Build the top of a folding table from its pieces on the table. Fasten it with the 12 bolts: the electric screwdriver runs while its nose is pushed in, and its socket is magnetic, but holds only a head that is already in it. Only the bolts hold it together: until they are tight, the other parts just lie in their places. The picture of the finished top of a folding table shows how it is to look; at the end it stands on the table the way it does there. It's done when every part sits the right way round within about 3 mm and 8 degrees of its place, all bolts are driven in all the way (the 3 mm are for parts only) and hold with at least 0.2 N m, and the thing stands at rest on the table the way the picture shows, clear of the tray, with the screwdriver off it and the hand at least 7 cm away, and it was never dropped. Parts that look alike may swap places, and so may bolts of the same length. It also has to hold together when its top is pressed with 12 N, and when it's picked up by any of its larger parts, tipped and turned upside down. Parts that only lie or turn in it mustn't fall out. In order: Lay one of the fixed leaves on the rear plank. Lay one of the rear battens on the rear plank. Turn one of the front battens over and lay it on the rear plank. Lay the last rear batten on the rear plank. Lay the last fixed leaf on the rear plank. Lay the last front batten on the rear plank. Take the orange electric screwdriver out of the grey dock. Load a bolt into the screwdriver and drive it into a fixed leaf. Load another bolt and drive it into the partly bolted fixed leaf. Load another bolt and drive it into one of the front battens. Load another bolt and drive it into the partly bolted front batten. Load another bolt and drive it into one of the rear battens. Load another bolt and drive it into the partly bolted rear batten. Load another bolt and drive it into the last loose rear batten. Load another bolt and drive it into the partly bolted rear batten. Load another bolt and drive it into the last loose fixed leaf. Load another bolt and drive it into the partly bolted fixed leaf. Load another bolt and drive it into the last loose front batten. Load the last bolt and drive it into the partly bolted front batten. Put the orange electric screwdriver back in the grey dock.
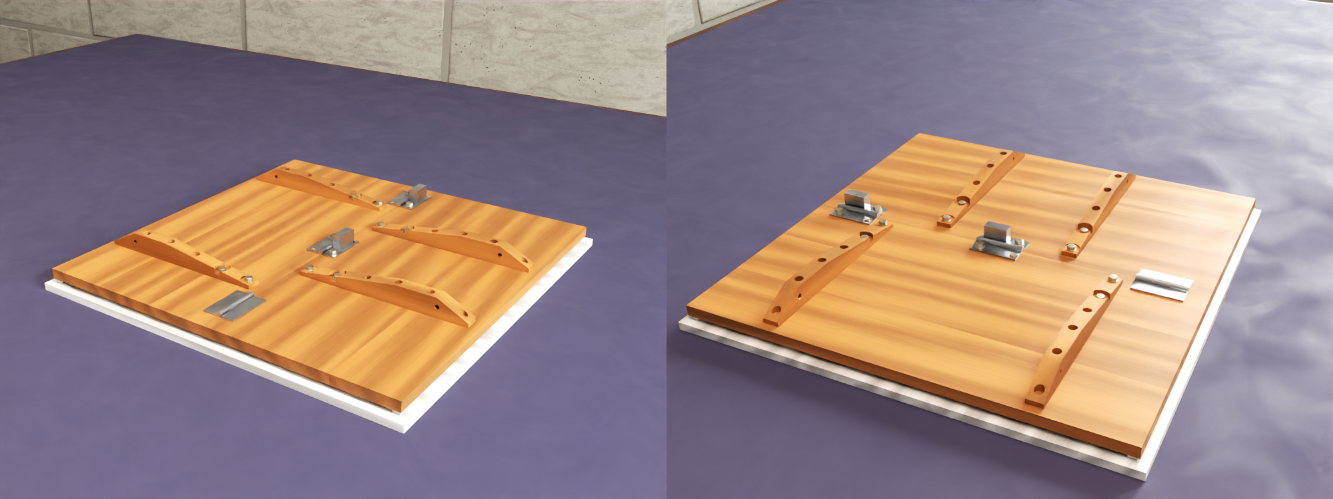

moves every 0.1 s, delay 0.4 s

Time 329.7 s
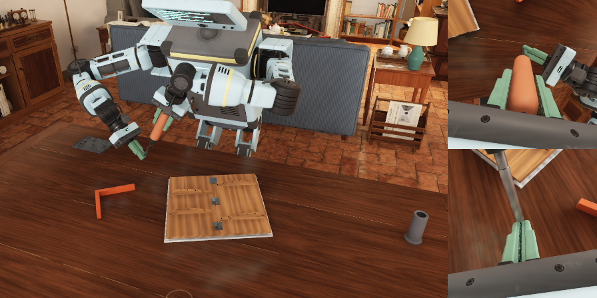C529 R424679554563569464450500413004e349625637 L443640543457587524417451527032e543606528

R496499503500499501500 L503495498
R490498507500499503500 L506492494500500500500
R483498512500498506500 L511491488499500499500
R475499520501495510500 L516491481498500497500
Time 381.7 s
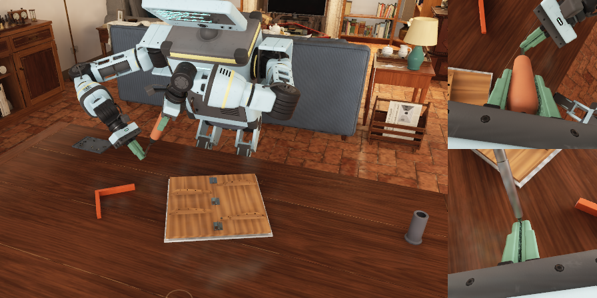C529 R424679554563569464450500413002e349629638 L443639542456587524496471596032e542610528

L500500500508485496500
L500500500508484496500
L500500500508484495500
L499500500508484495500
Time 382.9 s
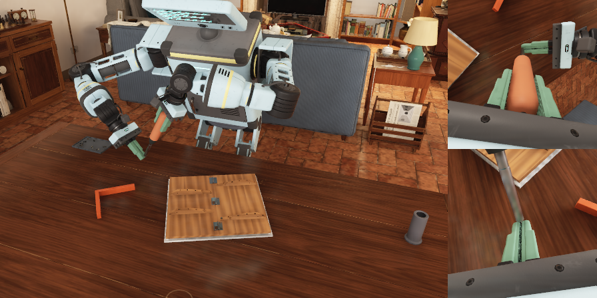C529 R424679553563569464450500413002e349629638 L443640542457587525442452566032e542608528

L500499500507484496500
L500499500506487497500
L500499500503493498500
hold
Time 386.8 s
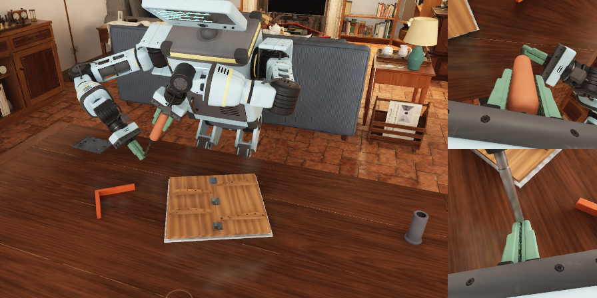C529 R424679554563569464450500413011e349629638 L443640542457587524417452527032e542606528

R500499500 L501498500
R499498501 L502496500
R495498504501500501500 L505494497
R488497509502500502500 L509491493500500500500
R480498516504502504500 L515490487499500498500
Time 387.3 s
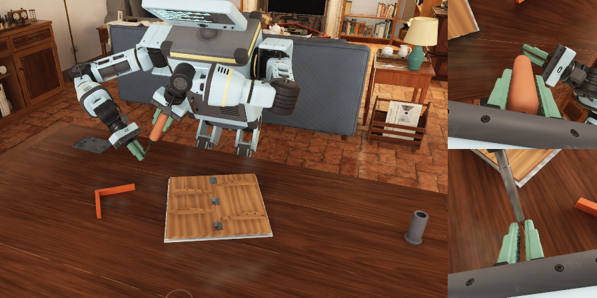C529 R424679554563569464450500413009e349629638 L443640542457587524417452527032e542606528

R472500523507503507500 L520491480498500496500
R466501529509504509500 L525494476497500495500
R462502533510504510500 L528496472497500495500
R460503536511505511500 L529497471497500494500
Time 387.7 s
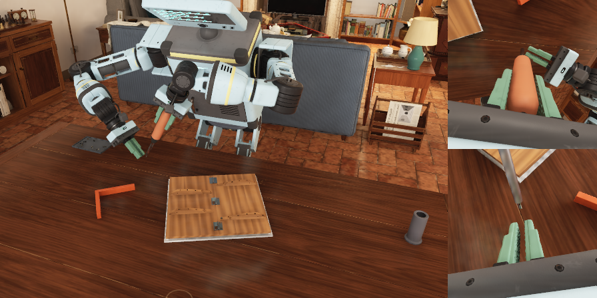C529 R419678558560572466449501414009e348627643 L447637539458588523416453528032e545604528

R459503536511505512500 L529497470496500493500
R459503536511505512500 L529498470496500494500
R460502537510505512500 L529498470496500494500
R459502537510506512500 L530498470496500494500e510491502
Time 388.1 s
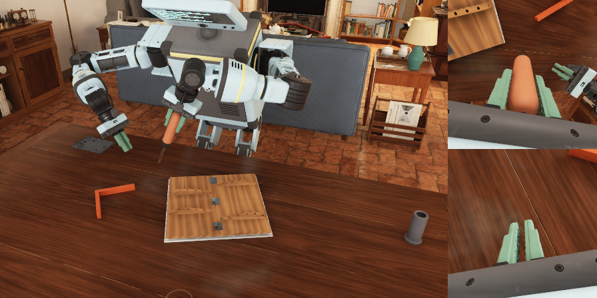C529 R405679570548583472444505417009e346621652 L457635529465592520413460530032e550602528

R459502536510506512500 L529498471497500494500
R458502536509506513500 L529500470497500493500
R459502537509506513500e506492526 L529502471496500493500
R460501535509506512500 L528499471496500494500e506495501
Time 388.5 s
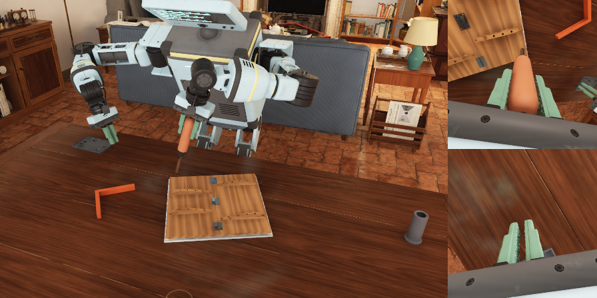C529 R385680588528595484435507424009e346612669 L471634514476596513409472532032e557599529

R463503533508506512500 L528498471496500494500
R469505527506505510500 L529497470496500494500
R479509519504503507500 L529501471496500494500
R487509510503502505500 L527503473496500494500
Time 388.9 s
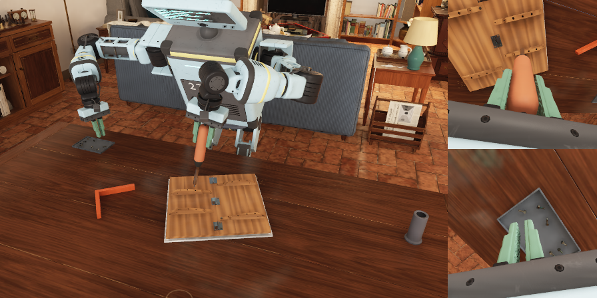C529 R369681603511599495428505431009e348608678 L482635502484598509407482533032e559598529

R494508504 L524504476497500494500
R499505501 L519507480498500495500
R500502500 L512510487498500497500
L506510493
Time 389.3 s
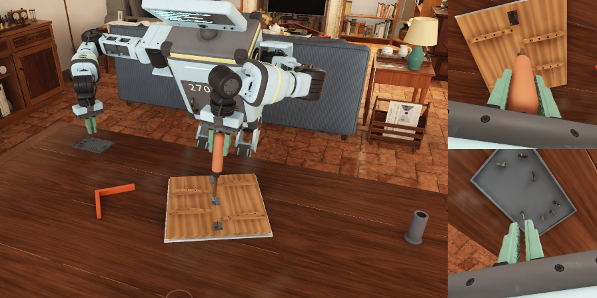C529 R357683613498600502423500436009e351605685 L495635489494600503406493534032e561596530

L502507498
L500505500
hold
hold
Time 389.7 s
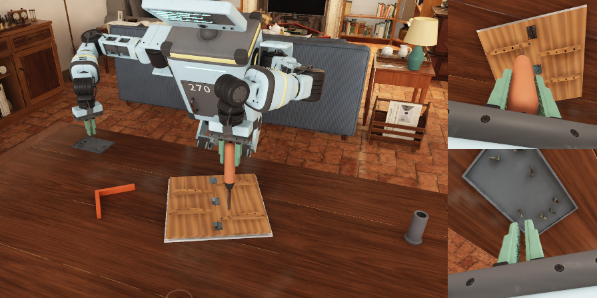C529 R356685614497600503423500436009e351605684 L502640481500600500406500534032e561597530

hold
hold
hold
hold
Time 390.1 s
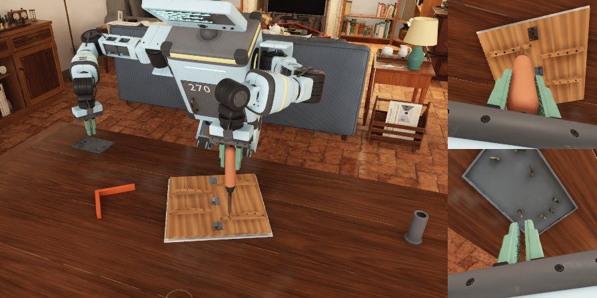C529 R356685614497600503423500436009e351605684 L502641481500600500406500534032e561598529

hold
hold
hold
hold
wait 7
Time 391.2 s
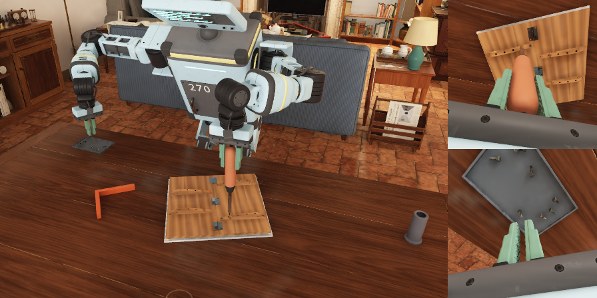C529 R356685614497600503423500436009e351605684 L502641481500600500406500534032e561598529

hold
hold
hold
hold
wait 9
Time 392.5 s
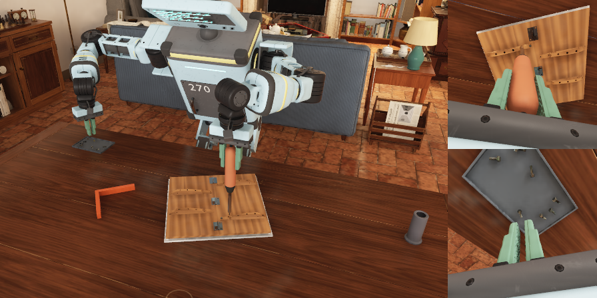C529 R356685614497600503423500436009e351605684 L502641481500600500406500534032e561598529

hold
hold
hold
hold
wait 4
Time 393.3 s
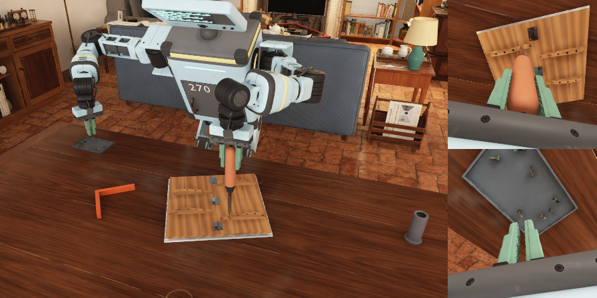C529 R356685614497600503423500436009e351605684 L502641481500600500406500534032e561598529

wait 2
L501501500
L501503500
L501504500
L501504500
L501504500
L500504500
L500502501
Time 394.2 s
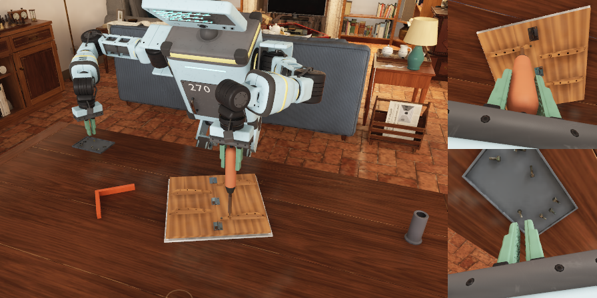C529 R356685614497600503423500436009e351605684 L503642481500600500406500534032e562598529

L500501501
L500500500
L500500500
hold
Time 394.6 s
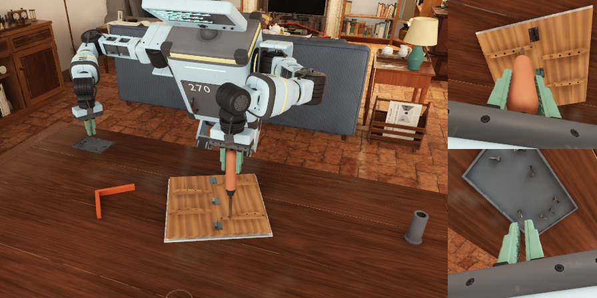C529 R356685614497600503423500436009e351605684 L503645481500600500406500534032e562599529

hold
hold
hold
hold
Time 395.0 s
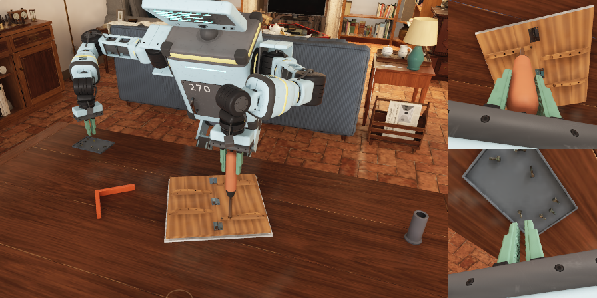C529 R356685614497600503423500436009e351605684 L503645481500600500406500534032e562600529

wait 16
R500501500 L500499500
R500503500500499500500 L500501500
R501505500 L500504500
R501507501500498500500 L500505500
R500509501 L500506500
R500510500500499500500 L500508500
R500509500500499500500 L500508500
R500507500
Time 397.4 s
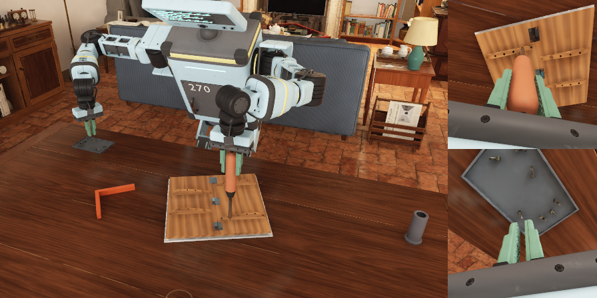C529 R356687614497600503424500435009e350606684 L503646481500600500406500534032e562600529

R500505500
R500503499
R500502499
hold
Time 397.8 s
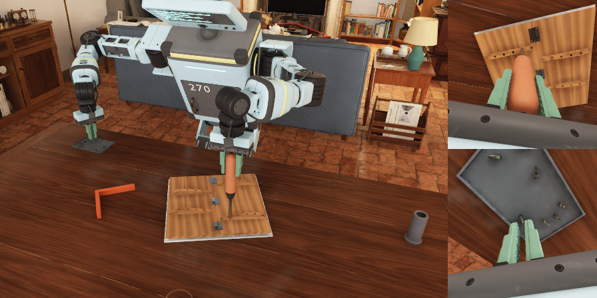C529 R356691614497600503425500434009e350607683 L503647481500600499406500534032e562601529

R500501499500500500503 L500506499
R500501499500500500503
R500501499500500500503 L500506500
R500501500500500500495
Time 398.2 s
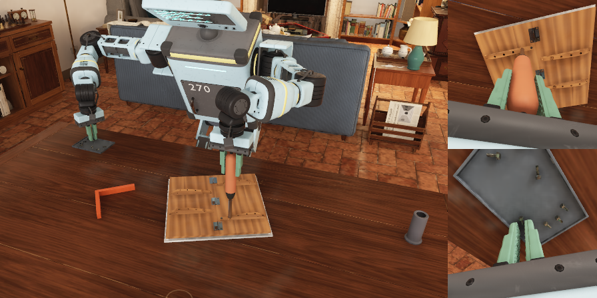C529 R356692614497600503425500434009e350607682 L503647481500600499406500534032e562601529

hold
hold
R498501497 L500506499
R499501496
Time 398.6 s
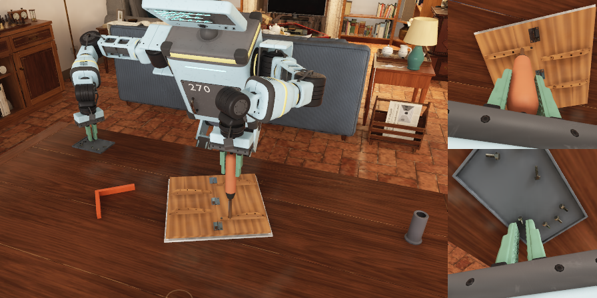C529 R356692614497600503425500434012e350607682 L503647481500600499406500534032e562601529

R499501493
R500500492
R500500493500500500506
L500506500
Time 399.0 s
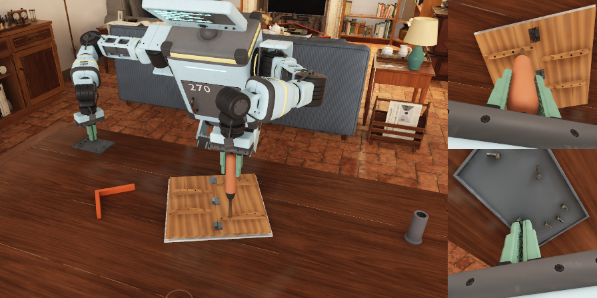C529 R356692614497600504425500434004e350607682 L503647481500600499406500534032e562601529

R500500499
hold
hold
R499500500
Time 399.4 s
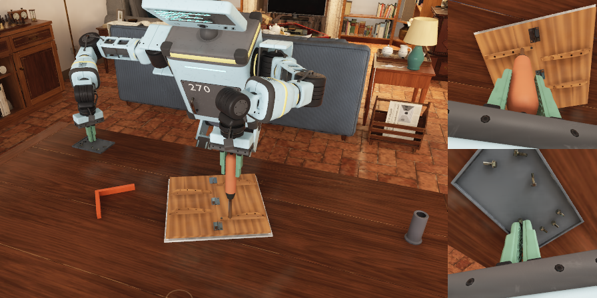C529 R356692612497600504425500434010e349608680 L503648481500600500406500534032e562601529

R499500501
R499501501
R499502501
R499503500 L500506499
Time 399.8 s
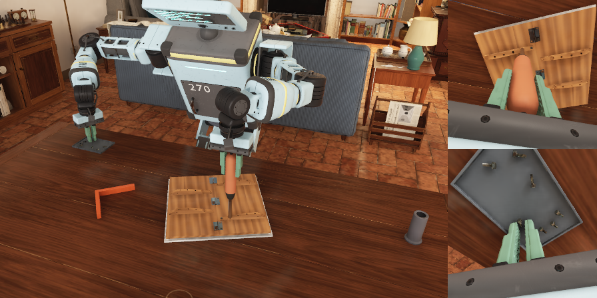C529 R356692612497600504425500434010e349608680 L503648481500600499406500534032e562601529

hold
hold
R500501500500500500490 L500506500
hold
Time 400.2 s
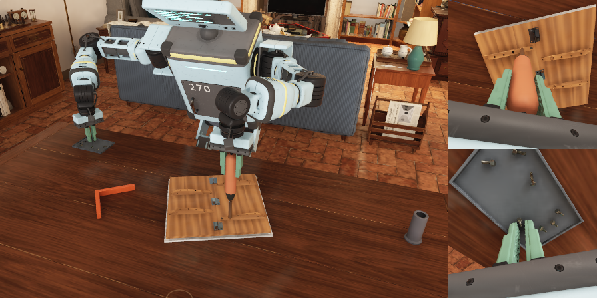C529 R356692612497600504425500434010e349608680 L503648481500600499406500534032e562601529

hold
hold
hold
hold
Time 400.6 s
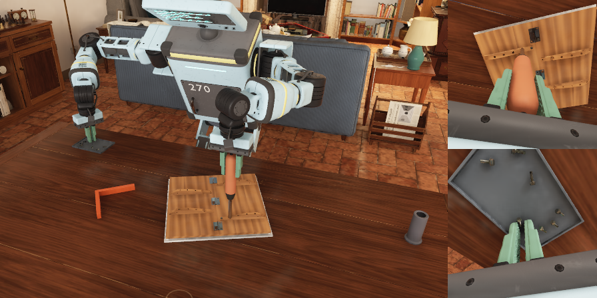C529 R356693612497600503425500434002e349608680 L503648481500600499406500534032e562601529

hold
hold
hold
L500506500
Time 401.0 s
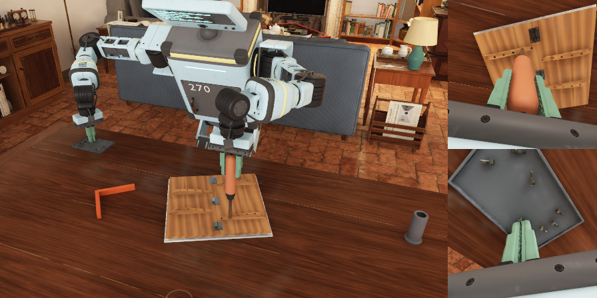C529 R356693612497600503425500434002e349608680 L503648481500600499406500534032e562601529

hold
hold
hold
hold
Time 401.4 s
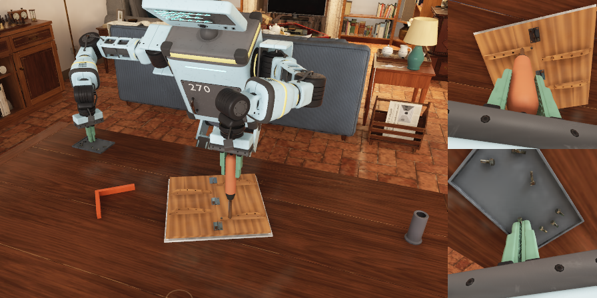C529 R356693612497600503425500434002e349608681 L503648481500600499406500534032e562601529

hold
hold
hold
L500506499
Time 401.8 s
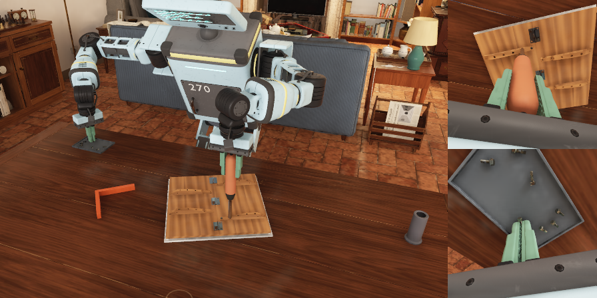C529 R356693612497600503425500434002e349608681 L503648481500600499406500534032e562601529

hold
hold
hold
hold
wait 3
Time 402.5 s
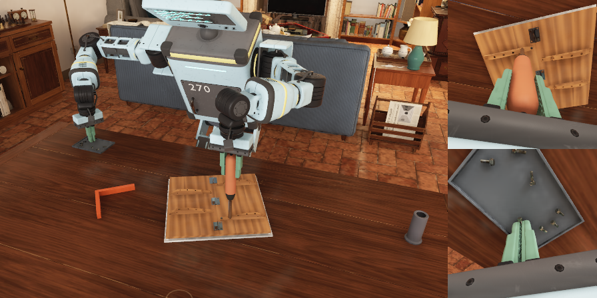C529 R356693612497600503425500434002e349608681 L503648481500600500406500534032e562601529

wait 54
R500500499
R500498499 L501503500
R500495499 L501499500
R501491498500499500500 L500492500
R505488495499499498500 L498487502501502501500
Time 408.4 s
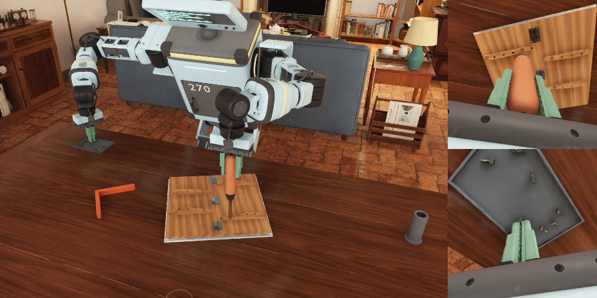C529 R356693612497600503425500434002e349608681 L503648481500600500406500534032e562601529

R512488490498498496500 L493481508501504502500
R518490486497498494500 L488482515501507503500
R524493480495497492500 L481486520502511504500
R529496475494496491500 L476489524503514506500e499496500
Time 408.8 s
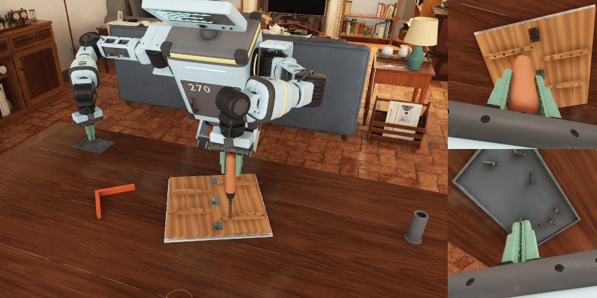C529 R357689611498600503426501433002e349608681 L502645481499600500406499535032e562600529

R531497474494496491500e496507483 L473492528502515507500
R532497473494496490500 L473493530502516507500
R531497473493496490500 L472492529502516508500
R532499474493496490500 L472497530502516508500
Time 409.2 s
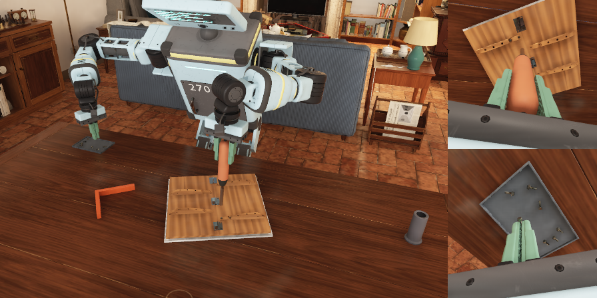C529 R367686602509600496429504429002e348610677 L495639490493600504413492549032e562598530

R532496473493496491500e497506481 L471494529501515508500
R532496474493496491500 L471494530501515508500
R531496474492496491500 L471495530500516509500
R532497474493496490500 L471495530500516509500
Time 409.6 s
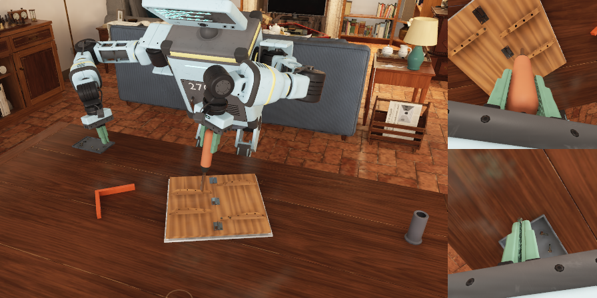C529 R380684590524596488435506425002e347614669 L483636503483598509429482568032e561598529

R532496474493496491500 L471495530500515509500
R532496474492496491500e500508478 L472496529499515510500
R532496473491496491500 L472496530498515510500
R532495473492497491500 L473496529498514510500
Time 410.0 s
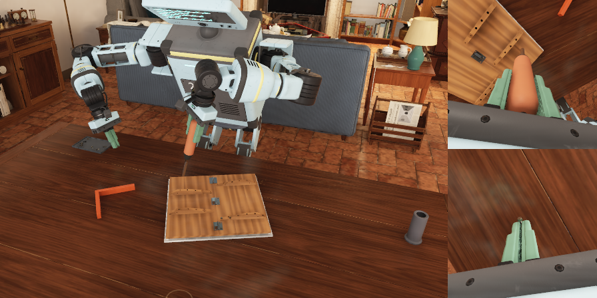C529 R393683580536591480440507421002e346616662 L471635515475596514448474581032e558599529

R533496473492497491500 L473495529498514510500
R532497474492497492500 L474498527498513509500
R529496477493497493500 L477502523498511508500
R524496480493498494500 L481506518499508506500
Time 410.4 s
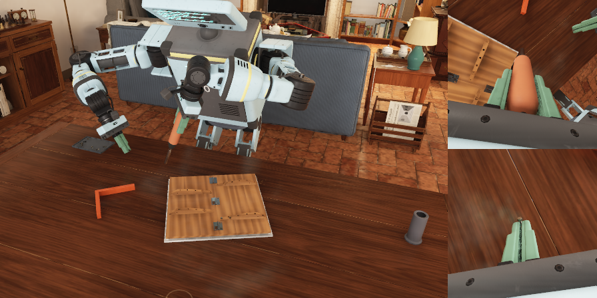C529 R407681568549583473445505416002e346621652 L459633528465592519471470591032e553602528

R517498486495499495500 L486508512500504503500
R509499493497499497500 L491509507500502501500
R504499497 L495507503
L498504501500500501500
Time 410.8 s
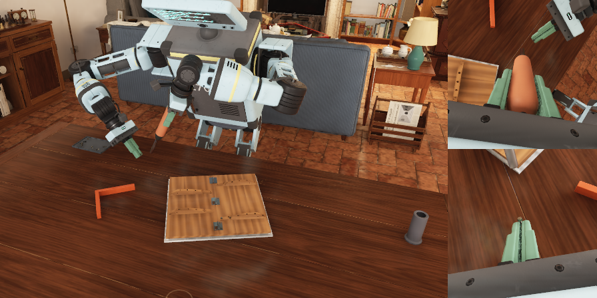C529 R422679556561572466450501413002e349628640 L447634540457587524494471596032e545606528

hold
hold
R499499500
hold
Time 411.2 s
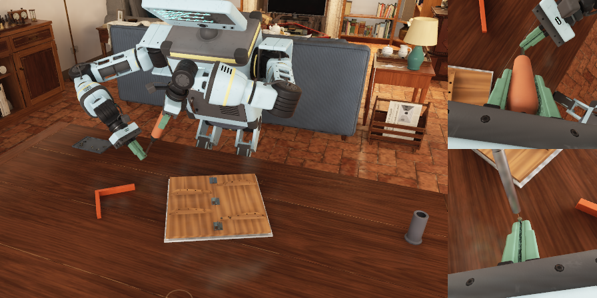C529 R424679553563569464451500413002e349629638 L444637542456587524496471596032e543609528

hold
hold
hold
hold
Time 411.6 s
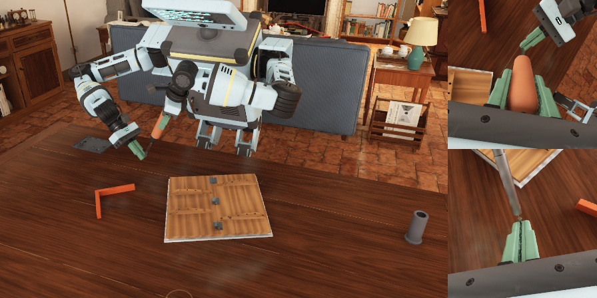C529 R424679553563569464451500413002e349629638 L445638542456587524496471596032e543609528

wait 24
L499500500
L498502501
L497503501
L498502501
L498502501
hold
L500500501503495499500
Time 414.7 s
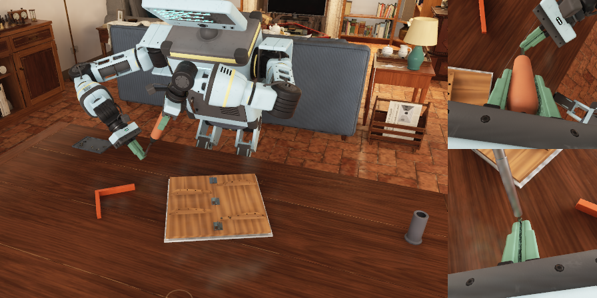C529 R424679553563569464451500413002e349629638 L444638542456587524496471596032e543609528

L500500501506489497500
L500500500507485496500
L500500500508484496500
L500500500508484496500
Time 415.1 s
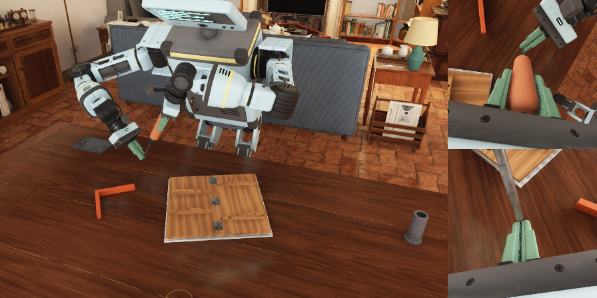C529 R424679553563569464451500413002e349629638 L443639542456587524493470595032e542609528

L500499500508484496500
R500500501 L500498500508485496500
L500499500508485496500
L499499500508484496500
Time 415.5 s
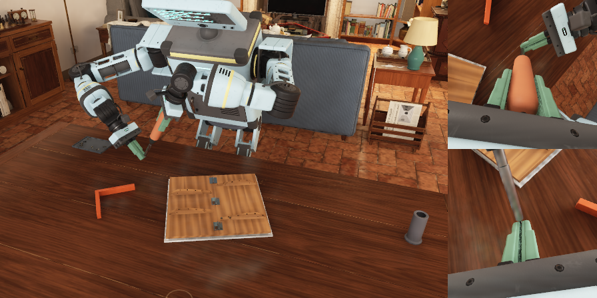C529 R424679553563569464451500413002e349629638 L443640542456587524469460586032e543609528

L500499500508484496500
L500499500507484496500
L500499500507484496500
L500499499508484496500
